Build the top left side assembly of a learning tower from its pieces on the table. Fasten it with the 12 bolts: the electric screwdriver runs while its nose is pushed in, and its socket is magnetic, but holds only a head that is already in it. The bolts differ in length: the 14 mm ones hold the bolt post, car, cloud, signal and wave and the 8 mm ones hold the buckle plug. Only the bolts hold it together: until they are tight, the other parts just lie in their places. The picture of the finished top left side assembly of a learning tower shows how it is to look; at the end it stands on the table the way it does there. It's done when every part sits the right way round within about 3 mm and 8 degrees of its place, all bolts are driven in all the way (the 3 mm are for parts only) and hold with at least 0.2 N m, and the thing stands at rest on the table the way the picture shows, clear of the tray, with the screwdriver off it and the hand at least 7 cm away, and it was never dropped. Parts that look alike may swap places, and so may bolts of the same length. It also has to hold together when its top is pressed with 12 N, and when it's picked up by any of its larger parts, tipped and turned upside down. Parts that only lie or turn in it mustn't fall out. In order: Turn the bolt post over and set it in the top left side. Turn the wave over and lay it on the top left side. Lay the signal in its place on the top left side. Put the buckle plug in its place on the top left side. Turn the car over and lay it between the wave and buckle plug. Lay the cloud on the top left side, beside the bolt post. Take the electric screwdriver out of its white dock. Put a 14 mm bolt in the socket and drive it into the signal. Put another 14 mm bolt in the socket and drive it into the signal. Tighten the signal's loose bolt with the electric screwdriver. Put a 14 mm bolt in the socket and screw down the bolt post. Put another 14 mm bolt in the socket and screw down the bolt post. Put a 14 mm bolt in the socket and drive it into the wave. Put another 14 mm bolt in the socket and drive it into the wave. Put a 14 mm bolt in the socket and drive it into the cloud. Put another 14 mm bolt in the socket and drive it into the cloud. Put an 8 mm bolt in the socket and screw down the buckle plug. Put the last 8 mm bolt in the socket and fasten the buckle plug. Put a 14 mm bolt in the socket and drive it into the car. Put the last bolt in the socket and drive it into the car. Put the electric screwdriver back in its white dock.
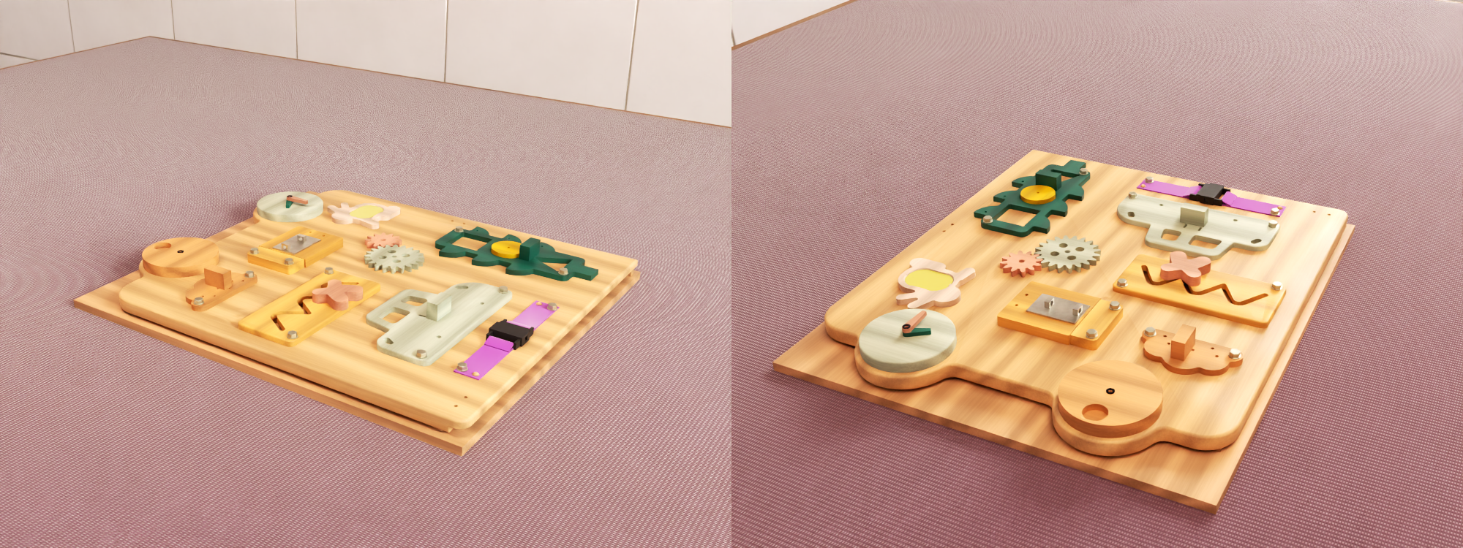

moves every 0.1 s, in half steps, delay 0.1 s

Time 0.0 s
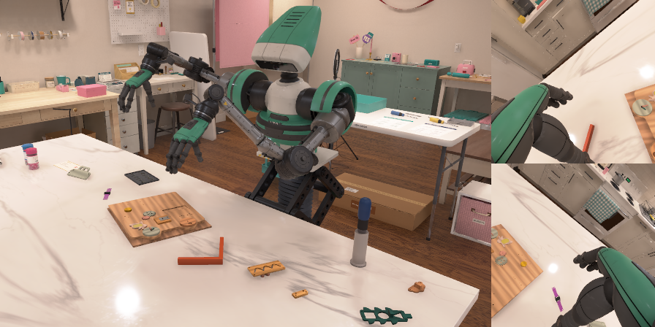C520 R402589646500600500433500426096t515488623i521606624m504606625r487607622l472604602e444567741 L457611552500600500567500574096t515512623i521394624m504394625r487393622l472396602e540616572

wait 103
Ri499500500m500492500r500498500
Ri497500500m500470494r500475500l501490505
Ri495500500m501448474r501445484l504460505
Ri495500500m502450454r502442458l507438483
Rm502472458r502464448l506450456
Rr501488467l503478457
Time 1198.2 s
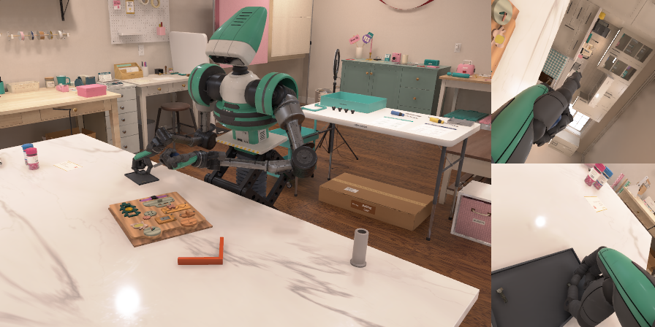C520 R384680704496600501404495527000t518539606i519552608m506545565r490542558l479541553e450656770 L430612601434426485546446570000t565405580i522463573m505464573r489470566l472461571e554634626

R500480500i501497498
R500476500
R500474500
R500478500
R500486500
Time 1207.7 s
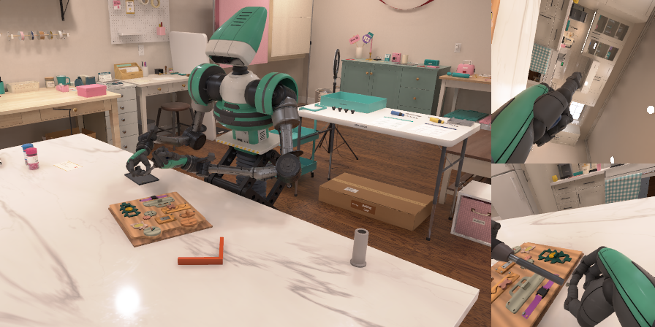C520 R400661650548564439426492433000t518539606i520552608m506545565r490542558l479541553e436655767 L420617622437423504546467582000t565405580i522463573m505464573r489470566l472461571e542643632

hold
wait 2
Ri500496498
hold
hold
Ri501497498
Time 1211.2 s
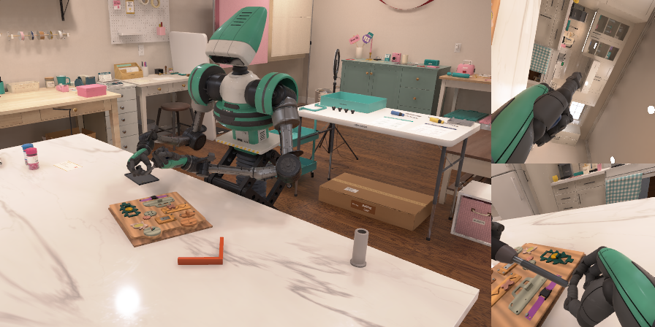C520 R401660649548564439426492433000t518539606i520552608m506545565r490542558l479541553e436655766 L420617622436423504546467582000t565405580i522463573m505464573r489470566l472461571e542643632

hold
hold
R503498501
hold
hold
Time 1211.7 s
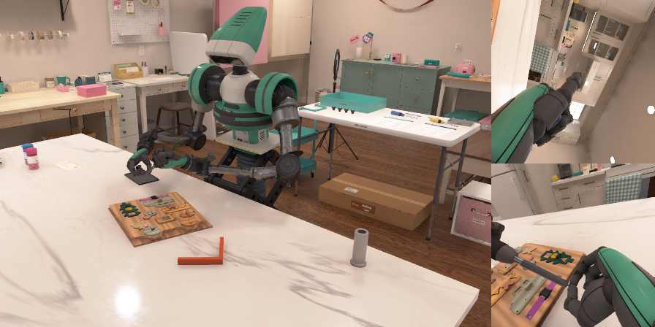C520 R401660649548564439426492433000t518539606i520552608m506545565r490542558l479541553e436655766 L420617622436423504546467582000t565405580i522463573m505464573r489470566l472461571e542643632

hold
hold
hold
R500498500
hold
hold
hold
R502498499
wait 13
R500500500t500501500i500498499
Rt500499500i500501500
hold
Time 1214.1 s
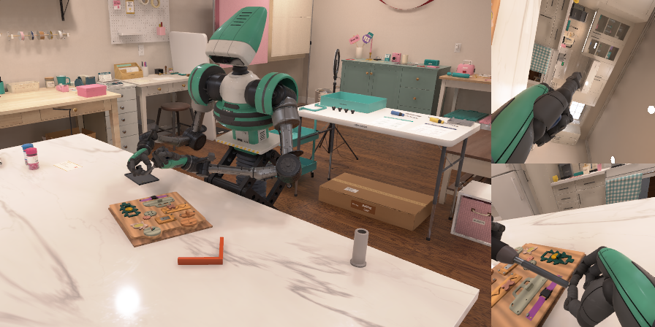C520 R401660649548564439426492433000t518539606i519552608m506545565r490542558l479541553e436655766 L420617622436423504546467582000t565405580i522463573m505464573r489470566l472461571e542643632

Rt500498500i500502500
Rt500497500i500504500m500500501r500500501l500500501
Ri499505500m500499505r500499504l500500502
Rm500500506r500499505l500500503
Rt499500500i499501500m500500506r500499504l500498505
Rt499498500i499503500m500500502r500499503l501498503
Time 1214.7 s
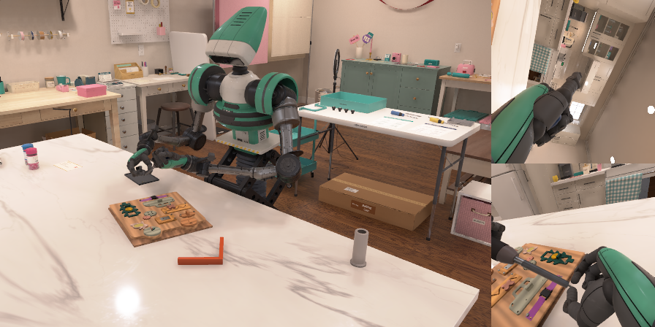C520 R401660649548564439426492433000t518536606i519558608m506544570r490541562l478541556e436655766 L420617622436423504546467582000t565405580i522463573m505464573r489470566l472461571e542643632

Rt500498500m500500502r500500502l501499503
Rm500500502r500500502
Rl500500501
L504496498
L506492495
L506484490498498496500
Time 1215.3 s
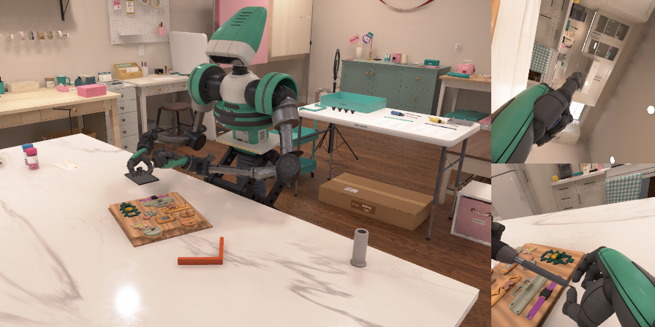C520 R401660649548564439426492433003t518534606i518561608m506544574r490541566l479539559e436655766 L420617622436423504546467582000t565405580i522463573m505464573r489470566l472461571e542643632

L506476486495498494500
R495502509 L496472488488494486500
R489506519 L481470494483490475500e496486484
R480506528502498504500 L467470501477488467500
R470504530504496512500 L457474503473486464500
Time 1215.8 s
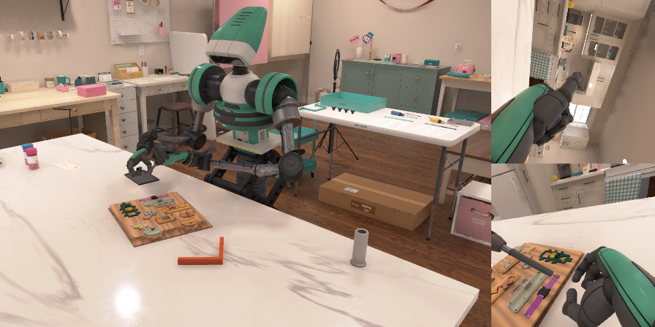C520 R400661650548564439426492433003t518534606i518561608m506544574r490541566l479539559e436654768 L419611619428431507538469587000t565405580i522463573m505464573r489470566l472461571e543640629

R471498514507492523500 L451480504472484462500
R479486488511486535500 L446486504472484461500
R485476465512482543500 L442496504473484460500
R489470452515480548500 L441502502473484460500e438472479
R492468448514480551500 L440510501472484462500
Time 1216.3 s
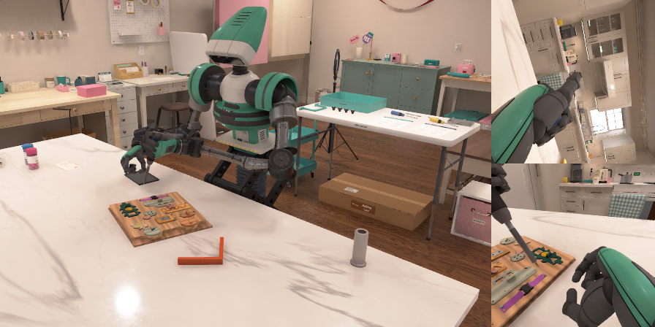C520 R394659651535578449437479425003t518534606i518561608m506544574r490541566l479539559e427651767 L405608620408462509517482597000t565405580i522463573m505464573r489470566l472461571e532636624

R492468448515480553500 L444518499473486464500
R493470450514482551500 L455528500480488470500
R494470452512482547500 L470534499488492479500
R498476461510486538500 L486534498493496490500l500500497
R498484474507490528500 L497528499
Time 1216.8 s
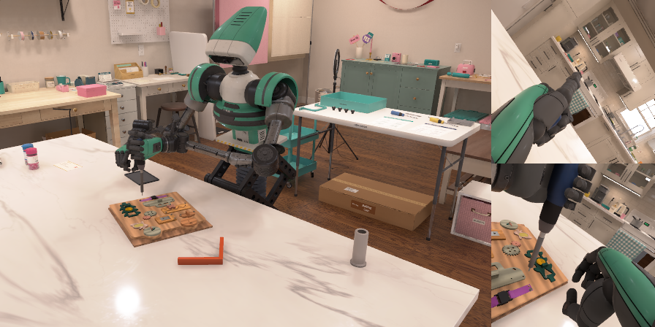C520 R390651636499594465468466412003t518534606i518561608m506544574r490541566l479539559e412646751 L390617619400492502502500600000t565405580i522463573m505464573r489470566l472461571e519632624

R499490485504494516500 L503516501501500497500
L501504502501500497500
hold
L500496500499500498500
hold
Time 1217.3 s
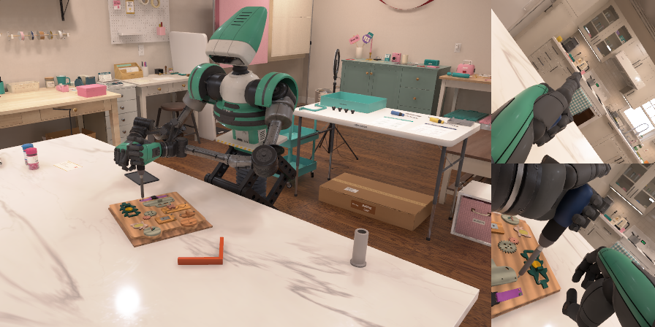C520 R390650633491594467474465410003t518534606i518561608m506544574r490541566l479539559e411645749 L390620619400493502502500600000t565405580i522463573m505464573r489470566l472461571e519633624

hold
hold
hold
hold
hold
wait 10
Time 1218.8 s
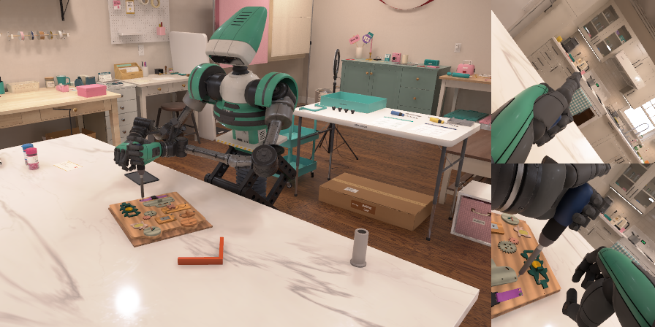C520 R390650634491594466474465410003t518534606i518561608m506544574r490541566l479539559e411645749 L390620619400493502502501600000t565405580i522463573m505464573r489470566l472461571e519633624

hold
hold
hold
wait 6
L501500502
L504504500
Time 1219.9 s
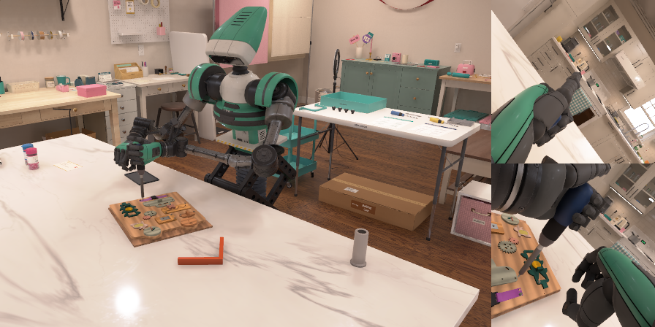C520 R390650634491594466474465410003t518534606i518561608m506544574r490541566l479539559e411645749 L390620619400493502502501600000t565405580i522463573m505464573r489470566l472461571e519633624

L506506499
L504506498
L502504499
L501502502
hold
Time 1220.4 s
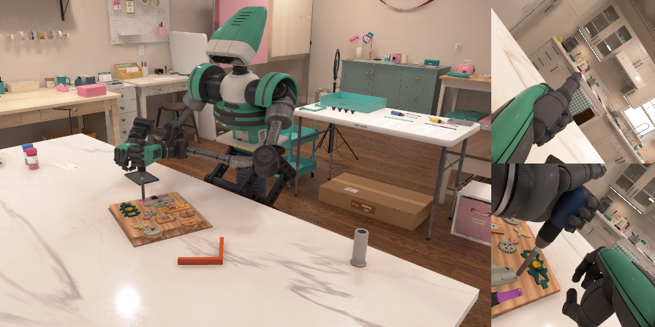C520 R390650634491594466474465410003t518534606i518561608m506544574r490541566l479539559e411645749 L391622619400493502502501600000t565405580i522463573m505464573r489470566l472461571e520634624

hold
L500498500
hold
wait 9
L500500500
L500502500
